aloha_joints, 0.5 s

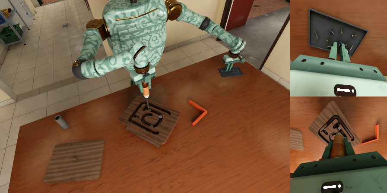R joints 90 30 -71 101 135 -134 110, 476 -121 269, 0 0 -100, -18 98 0, 34. L joints -3 58 8 86 91 -101 -171, 345 572 16, -1 0 -100, -24 -97 0, 11. Torso joints 315. Base. Camera 1014 -264 840, -64 16 -75, 37 92 -11
[-0.053, 1.019, 0.136, 1.497, 1.582, -1.764, -2.977, 0.10, 1.565, 0.518, -1.246, 1.770, 2.364, -2.337, 1.912, 0.31, 0.315, 0.000, 0.000, 0.000]

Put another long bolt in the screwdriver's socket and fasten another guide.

[-0.052, 1.020, 0.134, 1.499, 1.583, -1.765, -2.973, 0.13, 1.567, 0.518, -1.246, 1.770, 2.366, -2.337, 1.913, 0.22, 0.315, 0.000, 0.000, 0.000]
